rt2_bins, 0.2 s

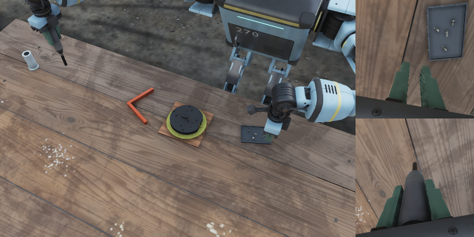R 493 -701 252, 0 0 -100, -100 6 0, 31. L 471 170 112, 0 0 -100, -100 -3 0, 17. Base. Camera 1141 168 1068, -51 -27 -82, -44 90 -3

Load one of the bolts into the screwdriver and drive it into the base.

0 128 128 128 128 128 128 254 128 128 128 128 128 128 216 128 139 128
